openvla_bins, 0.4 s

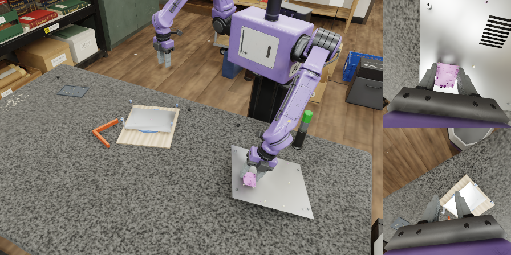R -132 -315 1424, -2 76 65, 73 46 -51, 38. L 215 177 1086, -31 70 65, 95 29 13, 48. Base. Camera 919, 1 -76 -65

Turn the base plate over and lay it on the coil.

128 128 128 128 128 128 102 141 93 100 135 99 174 103 128 128 128
